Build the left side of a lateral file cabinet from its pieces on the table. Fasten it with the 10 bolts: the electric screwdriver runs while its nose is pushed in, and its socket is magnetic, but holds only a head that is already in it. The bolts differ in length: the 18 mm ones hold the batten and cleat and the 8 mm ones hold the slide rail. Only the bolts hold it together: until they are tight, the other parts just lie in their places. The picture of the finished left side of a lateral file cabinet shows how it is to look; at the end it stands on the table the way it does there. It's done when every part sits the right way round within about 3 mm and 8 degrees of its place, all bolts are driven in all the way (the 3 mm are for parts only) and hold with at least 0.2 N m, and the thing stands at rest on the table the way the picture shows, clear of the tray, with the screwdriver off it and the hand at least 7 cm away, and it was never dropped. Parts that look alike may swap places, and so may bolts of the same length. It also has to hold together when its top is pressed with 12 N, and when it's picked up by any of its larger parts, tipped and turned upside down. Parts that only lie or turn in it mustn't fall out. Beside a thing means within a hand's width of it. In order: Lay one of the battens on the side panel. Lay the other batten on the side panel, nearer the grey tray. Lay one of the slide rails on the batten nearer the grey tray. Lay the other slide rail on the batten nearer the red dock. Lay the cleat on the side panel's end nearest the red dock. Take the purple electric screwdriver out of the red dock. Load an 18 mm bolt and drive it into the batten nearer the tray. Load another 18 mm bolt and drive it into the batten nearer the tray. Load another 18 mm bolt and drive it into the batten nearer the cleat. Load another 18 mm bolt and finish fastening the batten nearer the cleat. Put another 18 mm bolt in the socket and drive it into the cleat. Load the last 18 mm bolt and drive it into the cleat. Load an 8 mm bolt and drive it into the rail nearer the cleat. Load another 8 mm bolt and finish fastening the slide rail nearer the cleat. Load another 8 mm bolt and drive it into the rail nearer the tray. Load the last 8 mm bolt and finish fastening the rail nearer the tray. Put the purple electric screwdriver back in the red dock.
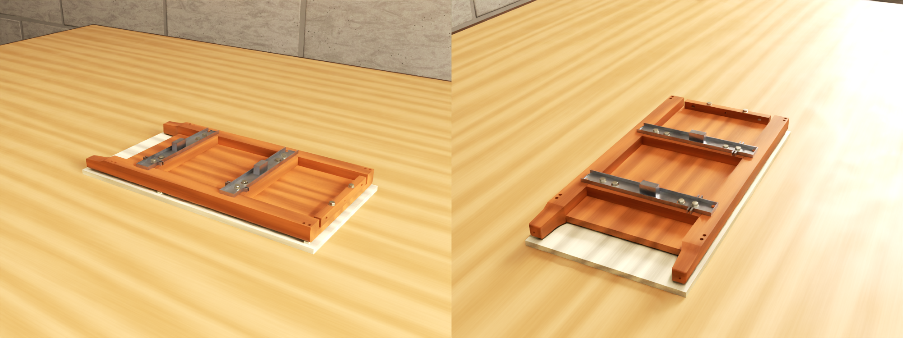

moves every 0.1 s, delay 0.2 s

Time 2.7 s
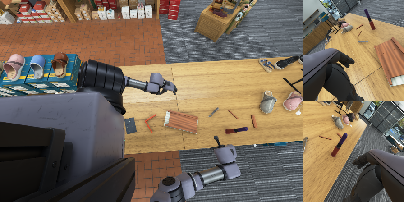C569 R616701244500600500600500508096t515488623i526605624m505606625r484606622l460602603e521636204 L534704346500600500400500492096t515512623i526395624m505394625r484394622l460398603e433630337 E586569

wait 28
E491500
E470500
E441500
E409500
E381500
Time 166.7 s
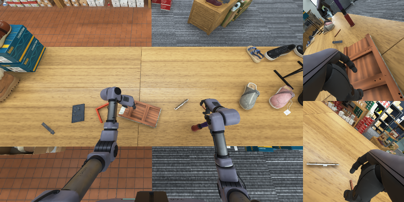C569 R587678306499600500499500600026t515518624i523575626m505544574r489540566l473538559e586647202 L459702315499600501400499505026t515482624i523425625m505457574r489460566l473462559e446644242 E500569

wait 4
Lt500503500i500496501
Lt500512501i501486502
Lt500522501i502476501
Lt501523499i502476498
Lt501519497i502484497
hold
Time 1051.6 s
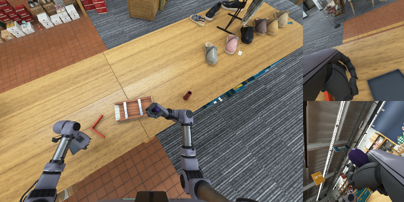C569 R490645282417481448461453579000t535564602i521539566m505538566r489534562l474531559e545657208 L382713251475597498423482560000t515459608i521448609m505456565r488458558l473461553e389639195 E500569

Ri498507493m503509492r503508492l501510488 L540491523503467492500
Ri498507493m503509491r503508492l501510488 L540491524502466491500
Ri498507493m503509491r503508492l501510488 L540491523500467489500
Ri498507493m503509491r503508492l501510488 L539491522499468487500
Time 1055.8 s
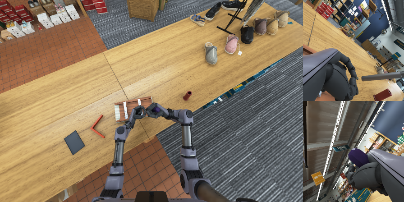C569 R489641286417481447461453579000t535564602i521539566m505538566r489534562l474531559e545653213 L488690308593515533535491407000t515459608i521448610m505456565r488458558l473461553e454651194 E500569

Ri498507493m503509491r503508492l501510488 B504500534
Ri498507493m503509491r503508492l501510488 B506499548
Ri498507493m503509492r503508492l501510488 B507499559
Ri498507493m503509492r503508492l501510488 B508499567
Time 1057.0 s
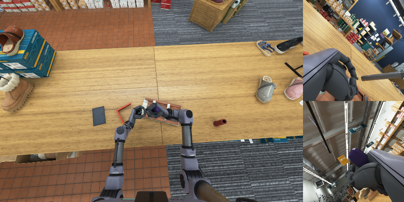C569 R487642281418481446460452578000t535564602i521539566m505538566r489534562l474531559e544655208 L486692304593516534536491407000t515459608i521449610m505456565r488458558l473461553e453653189 E500569

Ri498507493m503509492r503508492l501510488
Ri498507493m503509492r503508492l501510488
Ri498507493m503509492r503508492l501510488
Ri498507493m503509492r503508492l501510488
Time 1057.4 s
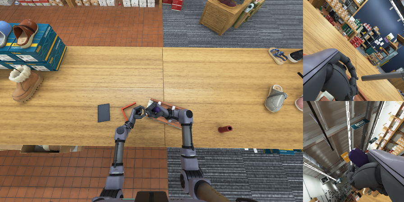C568 R490641281418481447460452578000t535564602i521539566m505538566r489534562l474531559e546653209 L488691304593515534536491407000t515459608i521449610m505456565r488458558l473461553e455652189 E500569

Ri498507493m503509492r503508492l501510488
Ri498507493m503509492r503508492l501510488
Ri498507493m503509492r503508492l501510488
Ri498507493m503509492r503508492l501510488
Ri498507493m503509492r503508492l501510488 Lt502497499
Ri498507493m503509491r503508492l501510488
Ri498507493m503509491r503508492l501510488
Ri498507493m503509491r503508492l501510488 Lt501497499
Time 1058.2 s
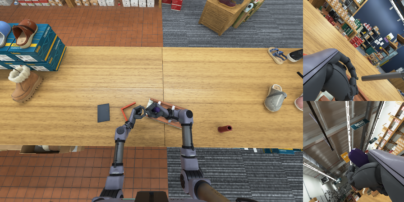C569 R490641281417481447460453578000t535564602i521539566m505538566r489534562l474531559e546653209 L488691304593515534536491407000t515459608i521449610m505456565r488458558l473461553e455652189 E500569

Ri498507493m503509492r503508492l501510488
Ri498507493m503509492r503508492l501510488
Ri498507493m503509492r503508492l501510488
Ri498507493m503509492r503508492l501510488
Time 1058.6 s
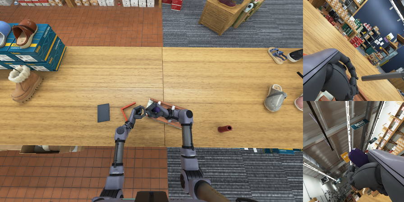C569 R490641281417481447460453578000t535564602i521539566m505538566r489534562l474531559e546653209 L488691304593515534536491407000t516459608i521448610m505456565r488458558l473461553e455652189 E500569

Ri498507493m503509492r503508492l501510488
Ri498507493m503509492r503508492l501510488
Ri498507493m503509492r503508492l501510488
Ri498507493m503509492r503508492l501510488
Ri498507493m503509492r503508492l501510488
Ri498507493m503509492r503508492l501510488
Ri498507493m503509491r503508492l501510488
Ri498507493m503509491r503508492l501510488
Ri498507493m503509491r503508492l501510488
Ri498507493m503509492r503508492l501510488
Ri498507493m503509492r503508492l501510488
Ri498507493m503509492r503508492l501510488
Ri498507493m503509492r503508492l501510488
Ri498507493m503509492r503508492l501510488
Ri498507493m503509492r503508492l501510488
Ri498507493m503509492r503508492l501510488
Ri498507493m503509492r503508492l501510488
Ri498507493m503509492r503508492l501510488
Ri498507493m503509492r503508492l501510488
Ri498507493m503509491r503508492l501510488
Ri498507493m503509491r503508492l501510488
Ri498507493m503509491r503508492l501510488
Ri498507493m503509492r503508492l501510488
Ri498507493m503509492r503508492l501510488
Ri498507493m503509492r503508492l501510488
Ri498507493m503509492r503508492l501510488
Ri498507493m503509492r503508492l501510488
Ri498507493m503509492r503508492l501510488
Ri498507493m503509492r503508492l501510488
Ri498507493m503509492r503508492l501510488
Ri498507493m503509492r503508492l501510488
Ri498507493m503509492r503508492l501510488
Ri498507493m503509491r503508492l501510488
Ri498507493m503509491r503508492l501510488
Ri498507493m503509491r503508492l501510488
Ri498507493m503509492r503508492l501510488 Li500504497
Ri498507493m503509492r503508492l501510488
Ri498507493m503509492r503508492l501510488
Ri498507493m503509492r503508492l501510488
Ri498507493m503509492r503508492l501510488
Ri498507493m503509492r503508492l501510488
Ri498507493m503509492r503508492l501510488
Ri498507493m503509492r503508492l501510488 Lt500498499
Ri498507493m503509492r503508492l501510488
Ri498507493m503509492r503508492l501510488
Ri498507493m503509491r503508492l501510488
Ri498507493m503509491r503508492l501510488
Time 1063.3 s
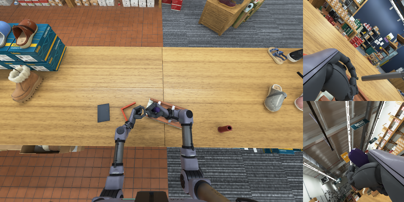C569 R490641281417481447460453578000t535564602i521539566m505538566r489534562l474531559e546653209 L488691304593515534536491407000t515459608i521449610m505456565r488458558l473461553e455652189 E500569

Ri498507493m503509491r503508492l501510488
Ri498507493m503509492r503508492l501510488
Ri498507493m503509492r503508492l501510488
Ri498507493m503509492r503508492l501510488
Ri498507493m503509492r503508492l501510488
Ri498507493m503509492r503508492l501510488
Ri498507493m503509492r503508492l501510489
Ri498507493m503509492r503508492l501510489
Ri498507493m503509492r503508492l501510488
Ri498507493m503509491r503508492l501510488
Ri498507493m503509491r503508492l501510488
Ri498507493m503509491r503508492l501510488
Ri498507493m503509492r503508492l501510488
Ri498507493m503509492r503508492l501510488 L501499500
Ri498507493m503509492r503508492l501510488 L503498500
Ri498507493m503509491r503508492l501510488 L504498500
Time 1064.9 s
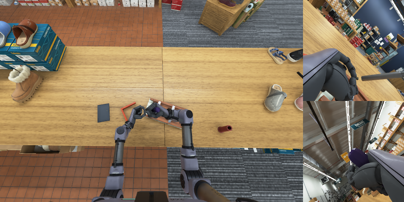C569 R490641281417481447460453578000t535564602i521539566m505538566r489534562l474531559e546653209 L488691304593515534536491407000t515459608i521449610m505456565r488458558l473461553e455652189 E500569

Ri498507493m503509491r503508492l501510488 L503498500
Ri498507493m503509491r503508492l501509488 L501497500
Ri498507493m503509492r503508492l501509488 L500497499
Ri498507493m503509492r503508492l501509488 L501498499
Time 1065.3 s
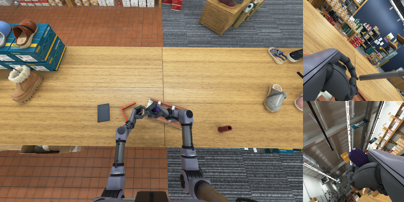C569 R490641281417481447460453578000t535564602i521539566m505538566r489534562l474531559e546653209 L489690304593515534536491407000t515459608i521449610m505456565r488458558l473461553e456652188 E500569

Ri498507493m503509492r503508492l501509488 L501498500
Ri498507493m503509491r503508492l501509488
Ri498507493m503509491r503508492l501509488 L500499500
Ri498507493m503509491r503508492l501509488
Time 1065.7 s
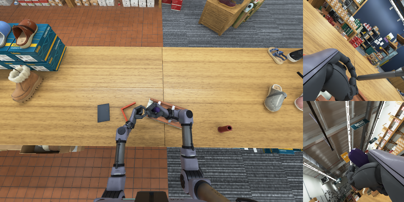C569 R490641281417481447460453578000t535564602i521539566m505538566r489534562l474531559e546653209 L489689303593515534536491407000t515459608i521449610m505456565r488458558l473461553e457651188 E500569

Ri498507493m503509492r503508492l501509488 Lt501498499
Ri498507493m503509492r503508492l501509488
Ri498507493m503509492r503508492l501509488
Ri498507493m503509491r503508492l501509488
Ri498507493m503509491r503508492l501509488
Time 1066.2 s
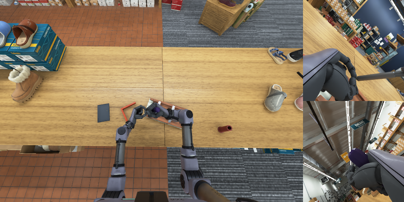C569 R490641281417481447460453578000t535564602i521539566m505538566r489534562l474531559e546653208 L489689303593515534536491407000t515459608i521449609m505456565r488458558l473461553e457651188 E500569

Ri498507493m503509491r503508492l501509488
Ri498507493m503509492r503508492l501509487 L500499500499502500500
Ri498507493m503509492r503508492l501509487 L500499501498507502500
Ri498507493m503509492r503508492l501509488 L500499502497512504500
Ri498507493m503509492r503508492l501510488 L499499502496514504500
Ri498507493m503509492r503508492l501510488 L499499502495514504500
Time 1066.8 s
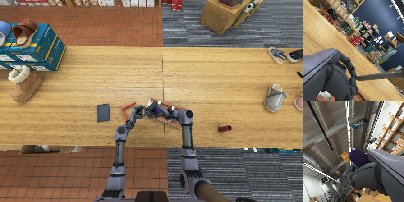C569 R488640282417481447461453579000t535564602i521539566m505538566r489534562l474531559e543652209 L488688304594517529531490406000t515459608i521449609m505456565r488458558l473461553e454651190 E500569

Ri498507493m503509492r503508492l501510488 L499499501495514504500
Ri498507493m503509491r503508492l501510488 L500499501496513504500
Ri498507493m503509491r503508492l501510488 L500499502496513504500
Ri498507493m503509491r503508492l501510488 L500499502496514504500
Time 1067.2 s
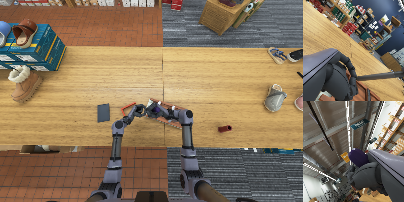C569 R490641281417481447460453579000t535564602i521539566m505538566r489534562l474531559e546653208 L489689303597524508512485402000t515459608i521449609m505456565r488458558l473461553e452653196 E500569

Ri498507493m503509492r503508492l501510488 L500499502496514504500
Ri498507493m503509492r503508492l501510488 L500499502495514504500
Ri498507493m503509492r503508492l501510488 L501499502495514504500
Ri498507493m503509492r503508492l501510488 L501499502496513504500
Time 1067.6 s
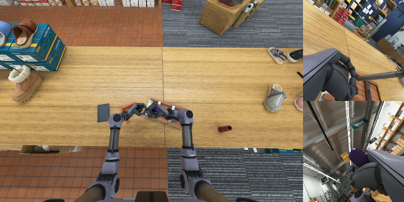C569 R490641281417481447460453579000t535564602i521539566m505538566r489534562l474531559e546653208 L489689303595529487494479402000t515459608i521449609m505456565r488458558l473461553e448654205 E500569

Ri498507493m503509492r503508492l501510488 L500499501496514504500
Ri498507493m503509492r503508492l501510488 L500500501496514504500
Ri498507493m503509492r503508492l501510488 L501500502496513504500
Ri498507493m503509492r503508492l501510488 L501499502496514504500
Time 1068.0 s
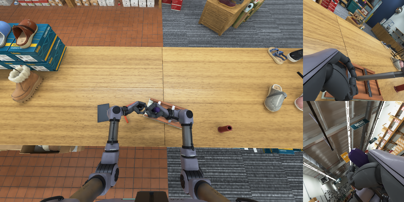C569 R490641281417481447460453579000t535564602i521539566m505538566r489534562l474531559e546653208 L489689302588533466475471408000t515459608i521449609m505456565r488458558l473461553e446653216 E500569

Ri498507493m503509492r503508492l501510488 L501499502496514504500
Ri498507493m503509492r503508492l501510488 L501500502496513504500
Ri498507493m503509492r503508492l501510488 L501500501496513504500
Ri498507493m503509492r503508492l501510488 L501500501496514505500
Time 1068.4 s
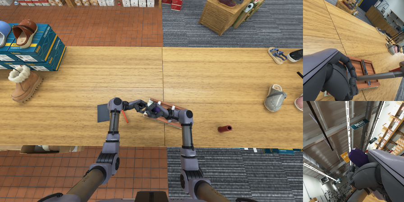C569 R490641281417481447460453579000t535564602i521539566m505538566r489534562l474531559e546653208 L489689302577535447459464416000t515459608i521449609m505456565r488458558l473461553e447651227 E500569

Ri498507493m503509492r503508492l501510488 L502499502496514505500
Ri498507493m503509491r503509492l501510488 L502499502496514504500
Ri498507493m503509491r503509492l501510488 L501500502496514504500
Ri498507493m503509492r503508492l501510488 L501500501497511503500
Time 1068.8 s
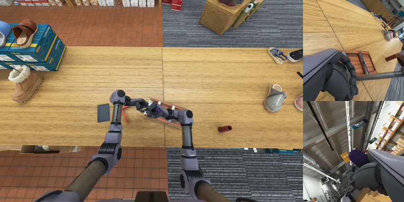C569 R490641281417481447460453579000t535564602i521539566m505538566r489534562l474531559e546653208 L489689302563535431446456429000t515459608i521449609m505456565r488458558l473461553e449646239 E500569

Ri498507493m503509492r503508492l501510488 L500500501498506502500
Ri498507493m503509492r503508492l501510488 L499502500
Ri498507493m503509492r503508492l501510488 L498504500
Ri498507493m503509492r503508492l501510488 L498503501
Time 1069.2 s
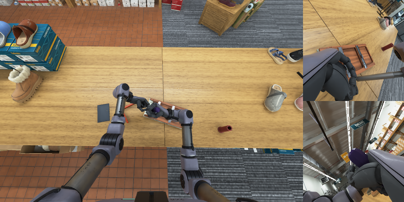C568 R490641281417481447460453579000t535564602i521539566m505538566r489534562l474531559e546653208 L489689302550534420437450440000t515459608i521449609m505456565r488458558l473461553e452641248 E500569

Ri498507493m503509492r503508492l501510488
Ri498507493m503509492r503508492l501510488 Lt502498500
Ri498507493m503509492r503508492l501510488
Ri498507493m503509492r503508492l501510488
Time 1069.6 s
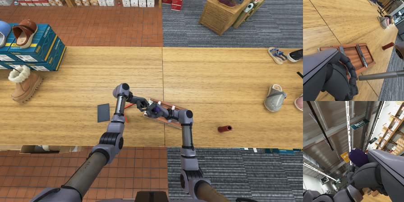C569 R490641281417481447460453578000t535564602i521539566m505538566r489534562l474531559e546653209 L488690302549534420437450440000t515459608i521449609m505456565r488458558l473461553e451641249 E500569

Ri498507493m503509491r503508492l501510488
Ri498507493m503509491r503508492l501510488
Ri498507493m503509492r503508492l501510488
Ri498507493m503509492r503508492l501510488
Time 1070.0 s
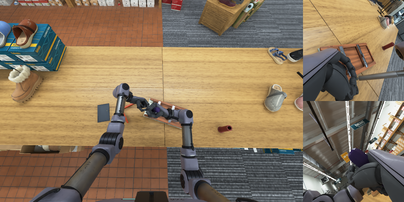C569 R490641281417481447460453578000t535564602i521539566m505538566r489534562l474531559e546653209 L488690302549534420437450440000t516459608i521449609m505456565r488458558l473461553e451641249 E500569

Ri498507493m503509492r503508492l501510488
Ri498507493m503509492r503508492l501510488
Ri498507493m503509492r503508492l501510488 L500501500501496499500
Ri498507493m503509492r503508492l501510488 L499501500503490497500
Ri498507493m503509492r503508492l501510488 L497501499505485496500
Ri498507493m503509492r503508492l501510488 L497500498505484495500
Ri498507493m503509492r503508492l501510488 L498500499505484495500
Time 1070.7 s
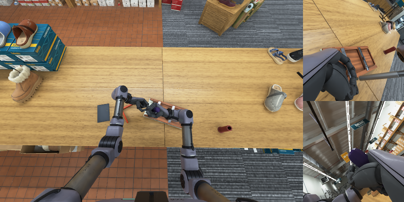C568 R490641281417481447460452578000t535564602i521539566m505538566r489534562l474531559e546653209 L488690303558535426442454433000t516459608i521449609m505456565r488458558l473461553e450643245 E500569

Ri498507493m503509492r503508492l501510488 L498500499505483495500
Ri498507493m503509491r503508492l501510488 L498500498505483495500
Ri498507493m503509491r503508492l501510488 L498501498505484495500
Ri498507493m503509492r503508492l501510488 L499501499505484495500
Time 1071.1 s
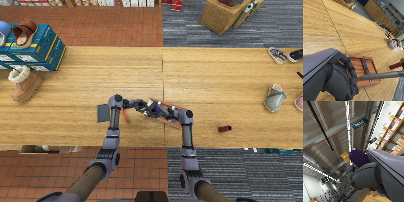C569 R490641281417481447460452578000t535564602i521539566m505538566r489534562l474531559e546653209 L488690303576536446458463417000t516459608i521449609m505456565r488458558l473461553e447650231 E500569

Ri498507493m503509492r503508492l501510488 L499501498505484495500t501497499
Ri498507493m503509492r503508492l501510488 L499501497505483495500
Ri498507493m503509492r503508492l501510488 L499501498505483495500
Ri498507493m503509492r503508492l501510488 L500501498505484495500
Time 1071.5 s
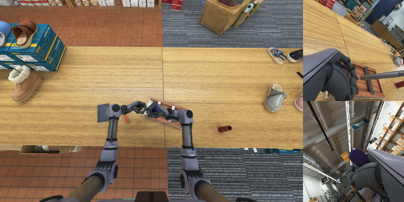C569 R490641281417481447460452578000t535564602i521539566m505538566r489534562l474531559e546653209 L488690303589533468477472407000t516459608i521449609m505456565r488458558l473461553e445653217 E500569

Ri498507493m503509492r503508492l501510488 L500501498505484495500
Ri498507493m503509492r503508492l501510488 L499501498506483495500
Ri498507493m503509492r503508492l501510488 L499502498506483495500
Ri498507493m503509492r503508492l501510488 L500502498505484495500
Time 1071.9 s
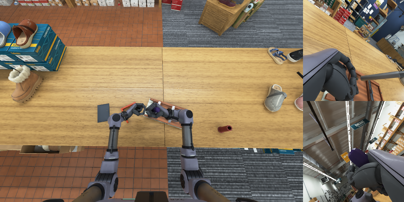C569 R490641281417481447460452578000t535564602i521539566m505538566r489534562l474531559e546653209 L488690303596528494499480402000t516459608i521449609m505456565r488458558l473461553e447654204 E500569

Ri498507493m503509491r503508492l501510488 L501501499505484495500
Ri498507493m503509491r503508492l501510488 L501501499505484495500
Ri498507493m503509492r503508492l501510488 L501501498505484495500
Ri498507493m503509492r503508492l501510488 L500501498504487496500
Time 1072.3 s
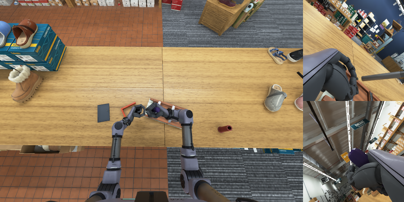C569 R490641281417481447460452578000t535564602i521539566m505538566r489534562l474531559e546653209 L488691304596521519522488403000t516459608i521449609m505456565r488458558l473461553e451653194 E500569

Ri498507493m503509492r503508492l501510488
Ri498507493m503509492r503508492l501510488
Ri498507493m503509492r503508492l501510488
Ri498507493m503509492r503508492l501510488
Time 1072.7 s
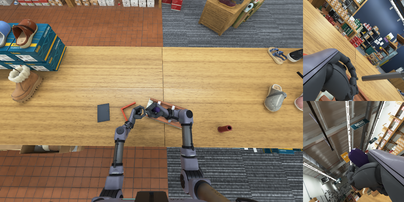C569 R488640282417481447461453579000t535564602i521539566m505538566r489534562l474531559e543652209 L486690304593515533535491407000t516459608i521449609m505456565r488458558l473461553e452651190 E500569

Ri498507493m503509492r503508492l501510488
Ri498507493m503509492r503508492l501510488
Ri498507493m503509492r503508492l501510488
Ri498507493m503509492r503508492l501510488
Ri498507493m503509491r503508492l501510488
Ri498507493m503509491r503508492l501510488
Ri498507493m503509492r503508492l501510488
Ri498507493m503509492r503508492l501510488
Ri498507493m503509492r503508492l501510488
Ri498507493m503509492r503508492l501510489
Ri498507493m503509492r503508492l501510489
Ri498507493m503509492r503508492l501510488
Ri498507493m503509491r503508492l501510488
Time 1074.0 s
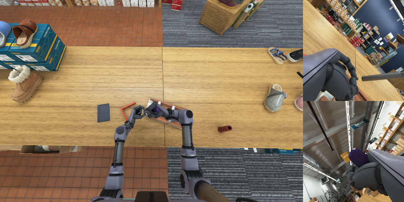C569 R490641281417481447460453578000t535564602i521539566m505538566r489534562l474531559e546653209 L488691304593515534535491407000t516459608i521449609m505456565r488458558l473461553e454652189 E500569

Ri498507493m503509491r503508492l501510488
Ri498507493m503509491r503508492l501510488
Ri498507493m503509492r503508492l501510488
Ri498507493m503509492r503508492l501510488
Ri498507493m503509492r503508492l501510488
Ri498507493m503509491r503508492l501510488
Ri498506493m503509491r503508492l501510488
Ri498506493m503509491r503508492l501510488
Ri498507493m503509492r503508492l501510488 L502499501
Ri498507493m503509492r503508492l501510488 L504498501
Ri498507493m503509492r503508492l501509488 L504497500
Ri498507493m503509491r503508492l501509488 L502498499
Ri498507493m503509491r503508492l501509488 L501498499
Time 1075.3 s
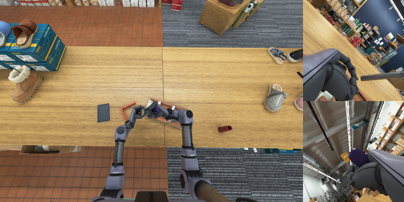C569 R490641281417481447460453578000t535564602i521539566m505538566r489534562l474531559e546653209 L489690304593515534535491407000t516459608i521449609m505456565r488458558l473461553e455652189 E500569

Ri498507493m503509491r503508492l501509488 L501497499
Ri498507493m503509492r503508492l501509488 L502497500
Ri498507493m503509492r503508492l501509488 L502498500
Ri498507493m503509492r503508492l501509488 L501498500
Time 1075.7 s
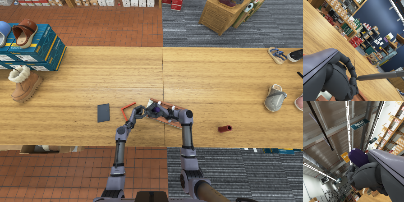C569 R490641281417481447460453578000t535564602i521539566m505538566r489534562l474531559e546653209 L489689303593515534535491407000t516459608i521449609m505456565r488458558l473461553e457652188 E500569

Ri498507493m503509492r503508492l501509488
Ri498506493m503509491r503508492l501509488
Ri498506493m503509491r503508492l501509488 L500499500
Ri498507493m503509491r503508492l501509488
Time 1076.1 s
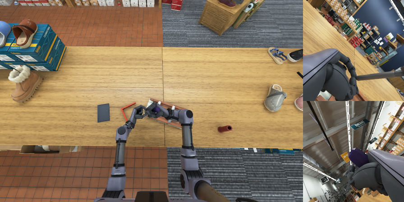C569 R490641281417481447460452578000t535564602i521539566m505538566r489534562l474531559e546653209 L490689303593515534535491407000t516459608i521449609m505456565r488458558l473461553e457651188 E500569

Ri498507493m503509492r503508492l501509487
Ri498507493m503509492r503508492l501509487
Ri498507493m503509492r503508492l501510488
Ri498507493m503509492r503508492l501510488
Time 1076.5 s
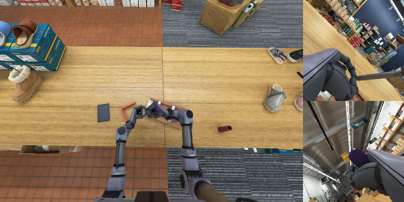C569 R490641281417482447460452578000t535564602i521539566m505538566r489534562l474531559e546653208 L490689303593515534535491407000t516459608i521449609m505456565r488458558l473461553e457651188 E500569

Ri498507493m503509492r503508492l501510488 L500499500499504501500
Ri498507493m503509492r503508492l501510488 L500499501497509503500
Ri498507493m503509492r503508492l501510488 L499499502496512504500
Ri498507493m503509492r503508492l501510488 L499499502496514504500t501498499
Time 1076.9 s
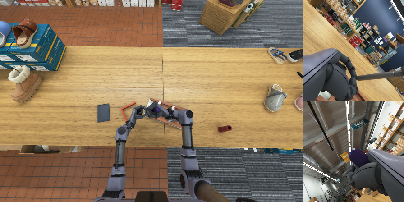C569 R490641281417482447460452578000t535564602i521539566m505538566r489534562l474531559e546653208 L490689303594516531533490406000t516459608i521449609m505456565r488458558l473461553e457652188 E500569

Ri498507493m503509492r503508492l501510488 L499500501495514504500i500504498
Ri498507493m503509492r503508492l501510488 L499500501495513504500
Ri498507493m503509492r503508492l501510488 L500500502496513504500
Ri498507493m503509491r503508492l501510488 L500500502496514504500
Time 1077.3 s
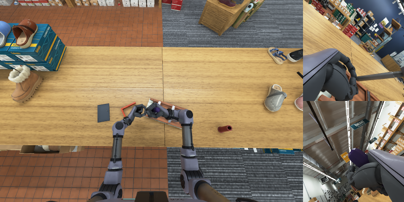C569 R490641281417481447460453579000t535564602i521539566m505538566r489534562l474531559e546653208 L490689303597523512515485402000t515459608i521449609m505456565r488458558l473461553e452653195 E500569

Ri498507493m503509491r503508492l501510488 L500500502496514504500
Ri498507493m503509491r503508492l501510488 L500499502496514504500
Ri498507493m503509492r503508492l501510488 L500499502496513504500
Ri498507493m503509492r503508492l501510488 L500499503496513504500
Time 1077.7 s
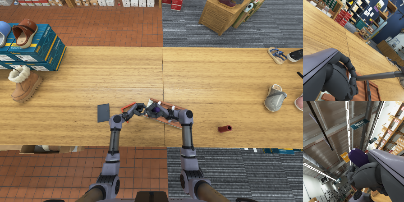C569 R490641281417481447460453579000t535564602i521539566m505538566r489534562l474531559e546653208 L489689303595528490496480402000t515459608i521449610m505456565r488458558l473461553e448654203 E500569

Ri498507493m503509492r503508492l501510488 L501499502496514504500
Ri498507493m503509492r503508492l501510488 L501499502496514504500
Ri498507493m503509492r503508492l501510488 L501499502496514504500
Ri498507493m503509492r503508492l501510488 L501499501496514504500
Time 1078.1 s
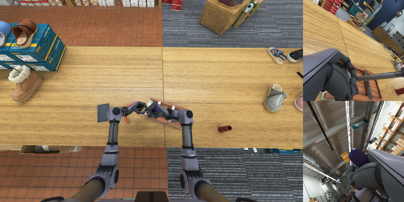C569 R490641281417481447460453579000t535564602i521539566m505538566r489534562l474531559e546653208 L489689303590532470478473406000t515459608i521449610m505456565r488458558l473461553e447653214 E500569

Ri498507493m503509492r503508492l501510488 L501499501496513504500
Ri498507493m503509492r503508492l501510488 L501499501496513505500
Ri498507493m503509492r503508492l501510488 L501499502496514505500
Ri498507493m503509492r503508492l501510488 L502500502496514504500
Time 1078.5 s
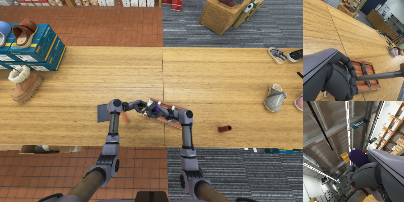C569 R490641281417481447460453579000t535564602i521539566m505538566r489534562l474531559e546653208 L489689302580535450462466414000t515459608i521449610m505456565r488458558l473461553e447651225 E500569

Ri498507493m503509492r503508492l501510488 L502500502496513504500
Ri498507493m503509492r503508492l501510488 L501500501496514504500
Ri498507493m503509492r503508492l501510488 L501500501496514504500
Ri498507493m503509492r503508492l501510488 L501499502496513504500
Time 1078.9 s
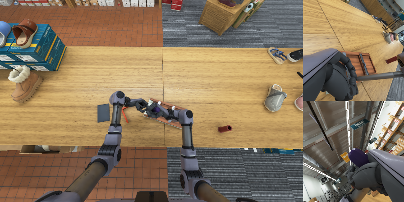C569 R490641281417481447460453579000t535564602i521539566m505538566r489534562l474531559e546653208 L489689302566535433448458426000t515459608i521449610m505456565r488458558l473461553e449647237 E500569

Ri498507493m503509491r503508492l501510488 L501499501497510503500
Ri498507493m503509491r503508492l501510488 L500500500
Ri498507493m503509491r503508492l501510488 L499503500
Ri498507493m503509492r503508492l501510488 L498504500
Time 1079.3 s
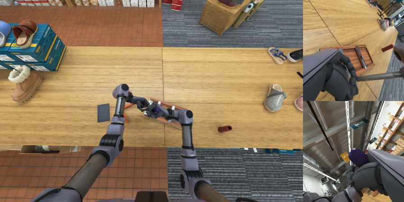C569 R490641281417481447460453579000t535564602i521539566m505538566r489534562l474531559e546653208 L489688302550534421437451439000t515459608i521449610m505456565r488458558l473461553e452641247 E500569

Ri498507493m503509492r503508492l501510488 L498503501
Ri498507493m503509492r503508492l501510488 Lt501497498
Ri498507493m503509492r503508492l501510488 Lt500497499
Ri498507493m503509492r503508492l501510488
